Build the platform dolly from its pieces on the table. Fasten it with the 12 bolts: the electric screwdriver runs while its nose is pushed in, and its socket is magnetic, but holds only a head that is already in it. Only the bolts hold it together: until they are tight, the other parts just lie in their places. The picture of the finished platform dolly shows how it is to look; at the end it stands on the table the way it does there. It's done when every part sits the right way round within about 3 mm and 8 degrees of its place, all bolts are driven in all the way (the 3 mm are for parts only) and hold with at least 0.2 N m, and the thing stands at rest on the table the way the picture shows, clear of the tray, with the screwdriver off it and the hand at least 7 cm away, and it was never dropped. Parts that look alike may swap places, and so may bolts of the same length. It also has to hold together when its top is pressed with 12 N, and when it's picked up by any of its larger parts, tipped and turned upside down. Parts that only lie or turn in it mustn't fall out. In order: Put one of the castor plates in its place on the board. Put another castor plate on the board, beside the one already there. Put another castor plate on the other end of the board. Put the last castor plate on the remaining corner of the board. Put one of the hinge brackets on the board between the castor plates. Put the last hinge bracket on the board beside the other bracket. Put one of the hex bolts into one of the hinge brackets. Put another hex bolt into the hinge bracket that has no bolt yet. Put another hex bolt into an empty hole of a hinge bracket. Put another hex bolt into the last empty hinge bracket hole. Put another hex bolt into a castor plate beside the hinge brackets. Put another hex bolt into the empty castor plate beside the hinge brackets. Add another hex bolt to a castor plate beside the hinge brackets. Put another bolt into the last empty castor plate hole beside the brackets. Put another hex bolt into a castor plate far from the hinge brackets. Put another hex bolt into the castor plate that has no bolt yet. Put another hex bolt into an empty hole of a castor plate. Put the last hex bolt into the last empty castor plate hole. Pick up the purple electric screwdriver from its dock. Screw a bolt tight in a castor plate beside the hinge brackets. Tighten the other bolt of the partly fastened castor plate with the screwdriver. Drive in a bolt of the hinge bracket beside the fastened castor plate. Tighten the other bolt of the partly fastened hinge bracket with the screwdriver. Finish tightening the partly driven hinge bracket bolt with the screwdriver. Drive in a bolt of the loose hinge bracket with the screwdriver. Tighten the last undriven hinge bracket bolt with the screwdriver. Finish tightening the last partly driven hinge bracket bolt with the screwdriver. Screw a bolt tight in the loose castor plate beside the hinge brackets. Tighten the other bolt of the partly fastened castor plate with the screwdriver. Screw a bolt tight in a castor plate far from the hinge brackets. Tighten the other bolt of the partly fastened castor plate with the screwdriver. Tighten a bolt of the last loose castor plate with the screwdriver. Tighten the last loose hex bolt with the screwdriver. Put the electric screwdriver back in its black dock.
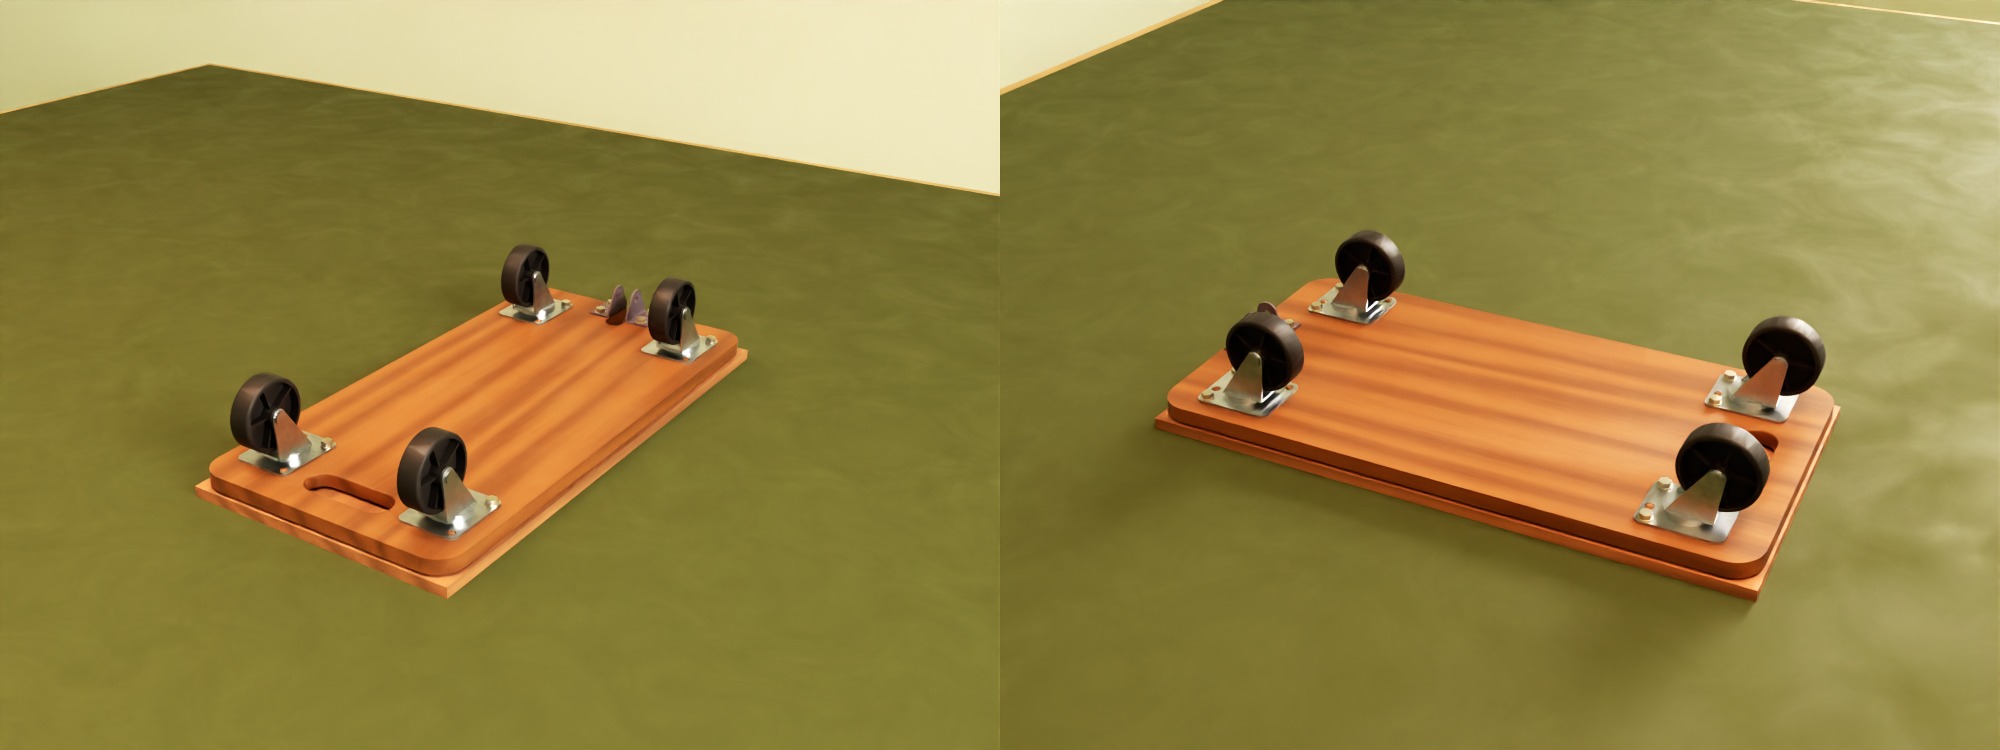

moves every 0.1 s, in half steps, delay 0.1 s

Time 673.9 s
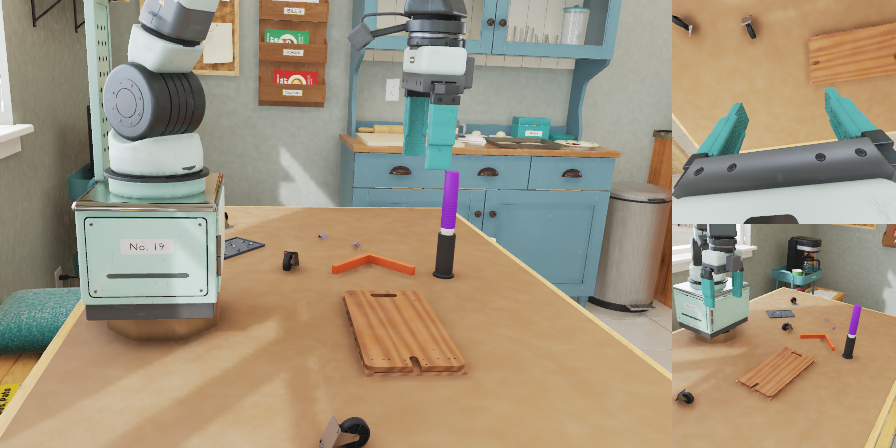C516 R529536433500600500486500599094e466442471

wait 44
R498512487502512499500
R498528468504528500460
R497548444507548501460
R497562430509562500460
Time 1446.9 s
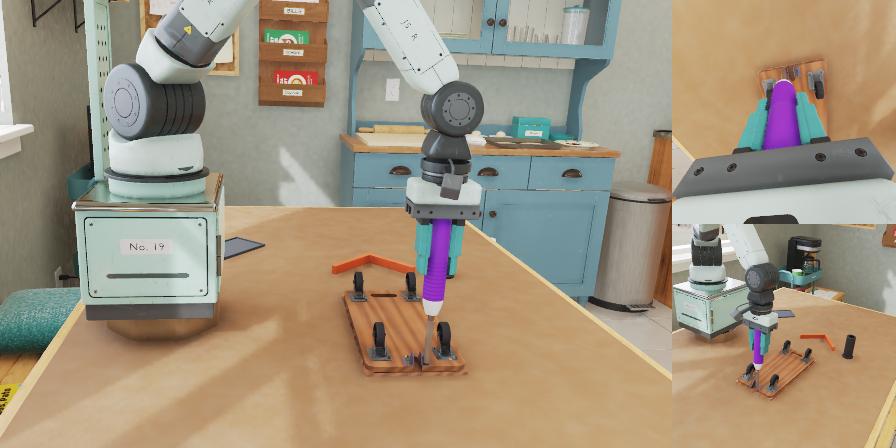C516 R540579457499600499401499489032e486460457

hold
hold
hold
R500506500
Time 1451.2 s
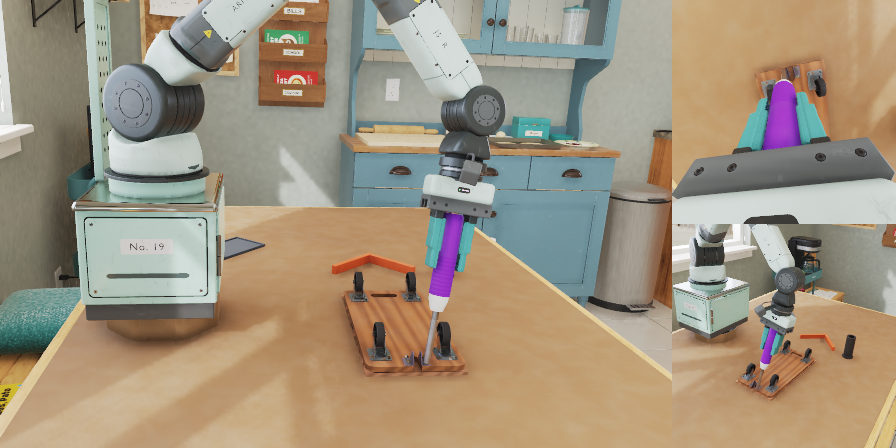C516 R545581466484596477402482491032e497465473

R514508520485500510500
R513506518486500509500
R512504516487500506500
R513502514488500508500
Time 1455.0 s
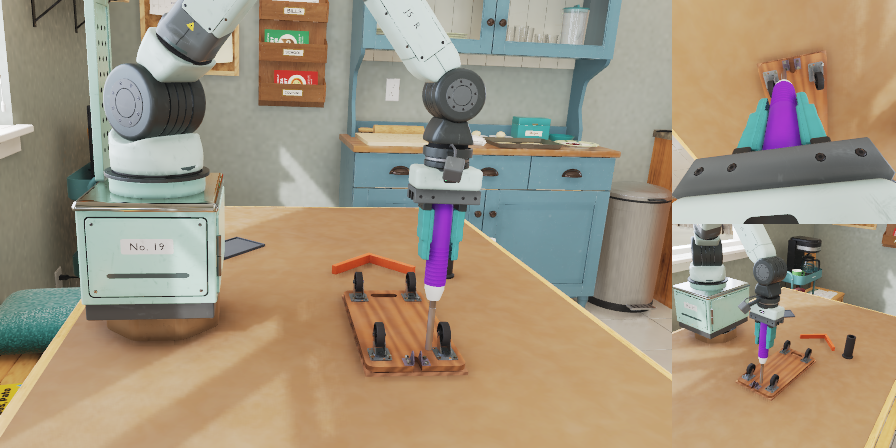C516 R540575461499600498401499489032e485457461

R496504500
R497502499
hold
hold
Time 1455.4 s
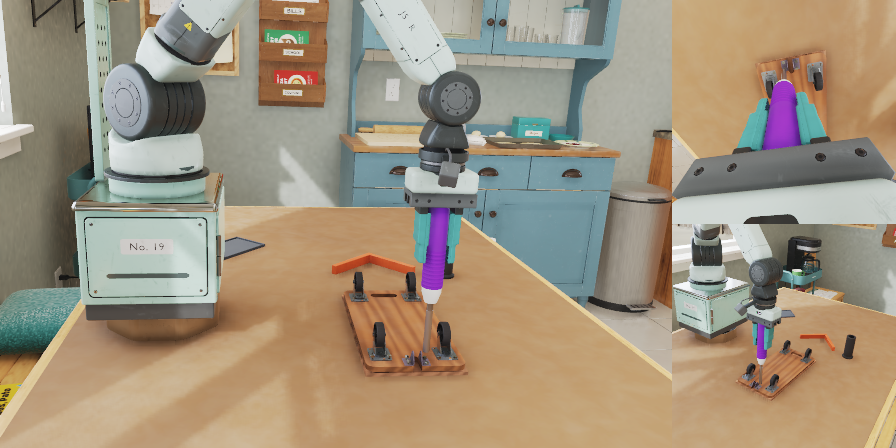C516 R540576461500600499401499489032e485457460

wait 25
R499500498
R497504499
R497506499
R499506498
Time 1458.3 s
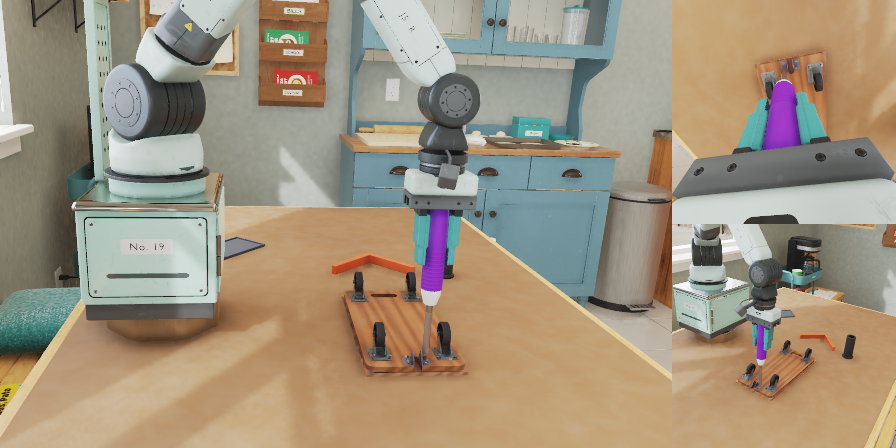C516 R539577461500600499401499489032e485458460

R499506498
R500508500
R500508500
R500508500
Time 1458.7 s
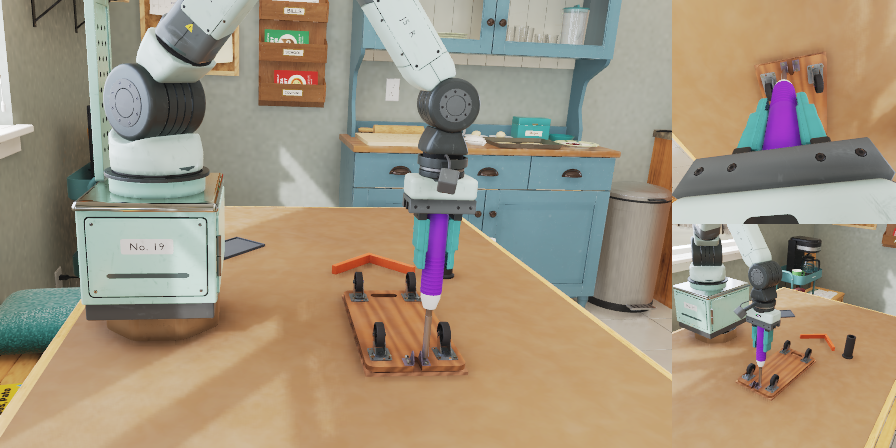C516 R539579461499600499401499489032e486459460

hold
hold
hold
hold
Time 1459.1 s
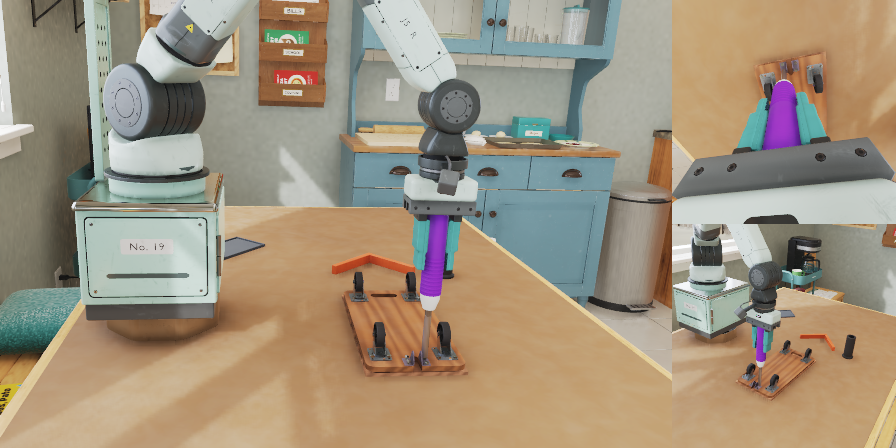C516 R539579461499600499401499489032e486459460

hold
R500506500
hold
hold
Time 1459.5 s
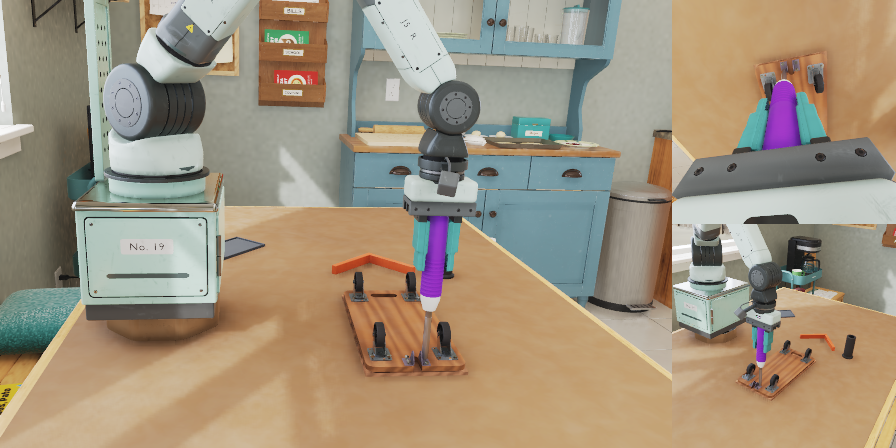C516 R539579461499600499401499489032e486459460

hold
hold
R499506498
hold
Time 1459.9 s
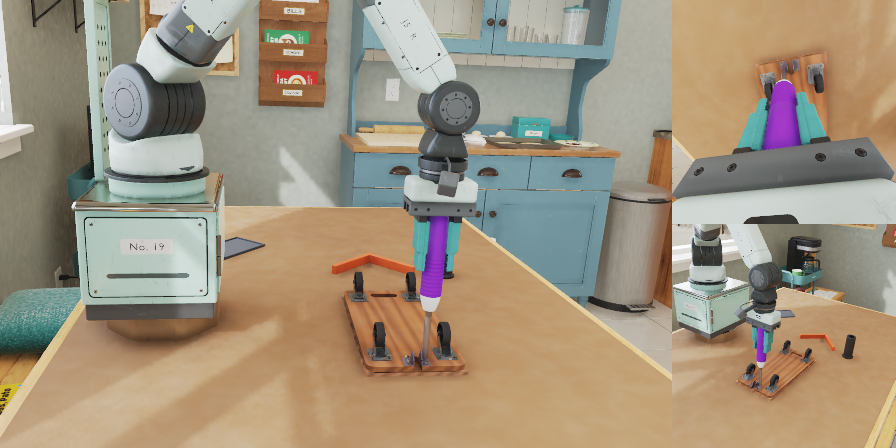C516 R539579461499600499401499489032e486459460

hold
hold
hold
hold
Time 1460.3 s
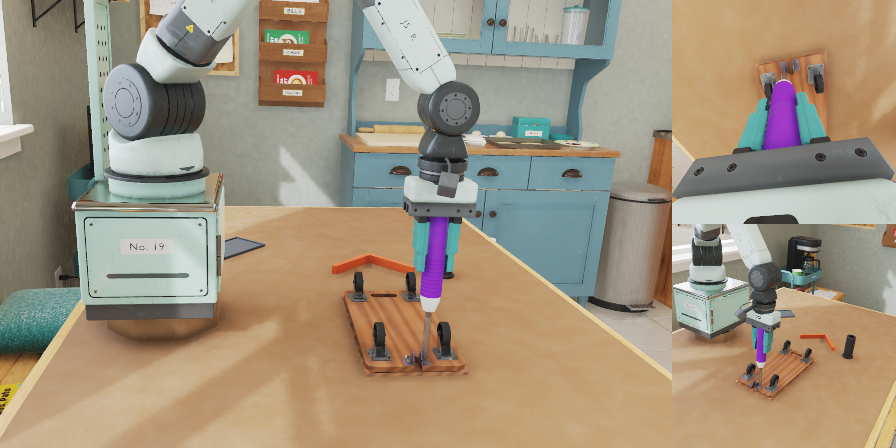C516 R539579461499600499401499489032e486459460

hold
hold
hold
R500506500
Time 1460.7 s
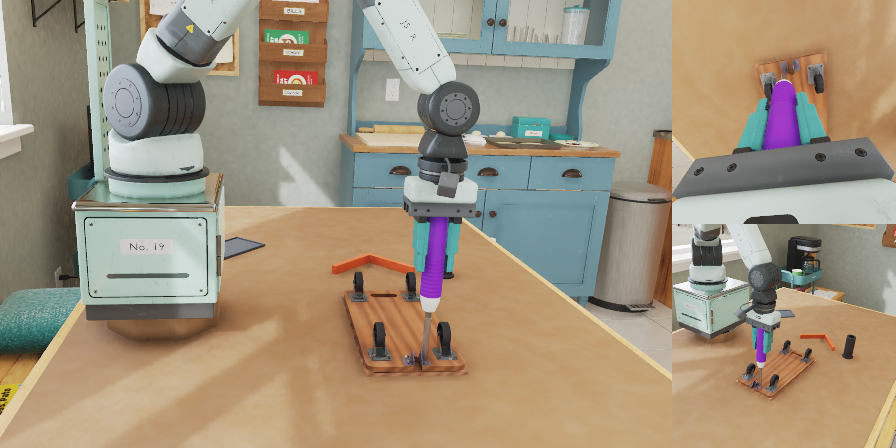C516 R539580461499600499401499489032e486459460

hold
hold
hold
R499506498
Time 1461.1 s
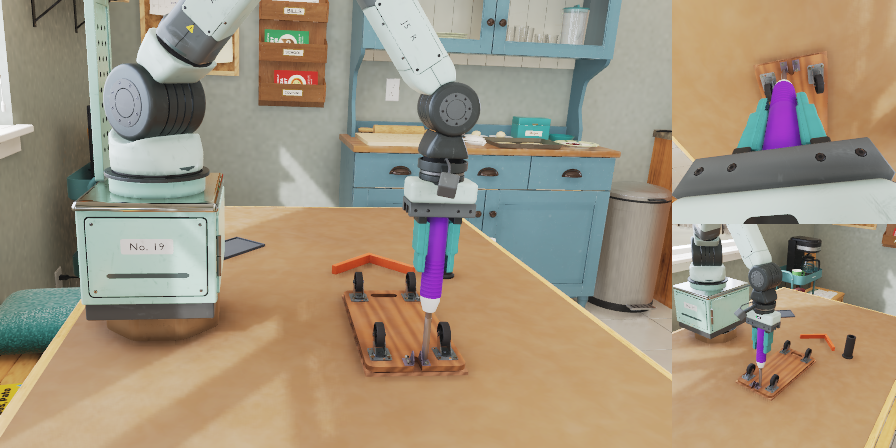C516 R539580461499600499401499489032e486459460

hold
hold
R500506500
hold
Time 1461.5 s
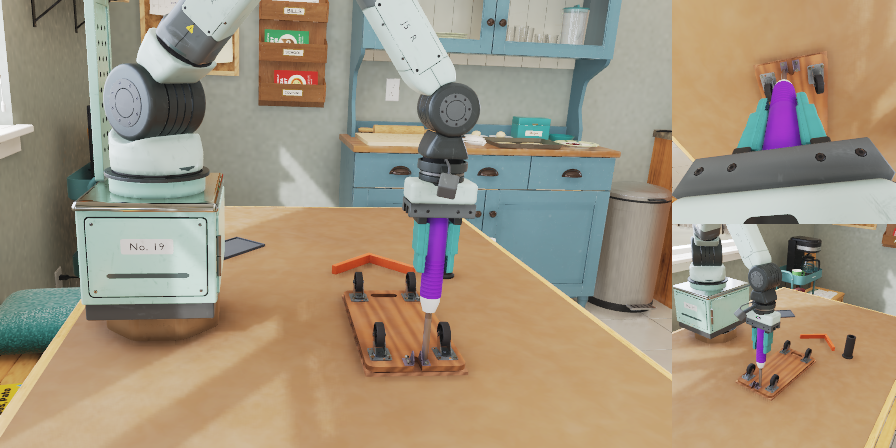C516 R539580461499600499401499489032e486459460

hold
hold
hold
hold
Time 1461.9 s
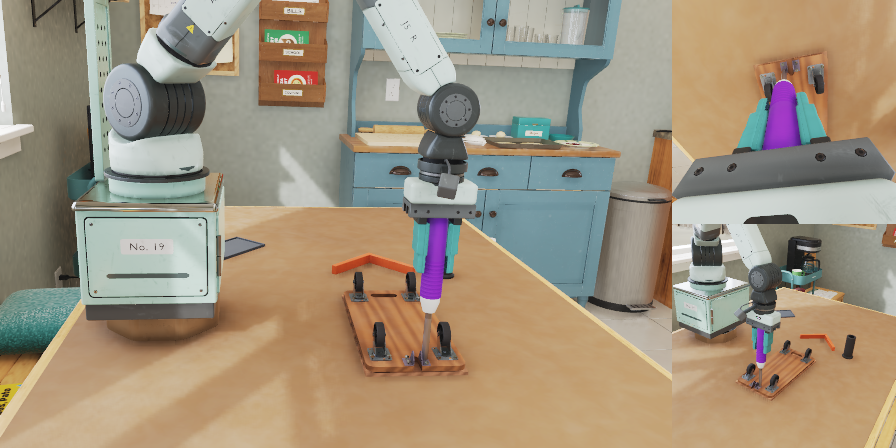C516 R539580461499600499401499489032e487459460

hold
hold
hold
hold
hold
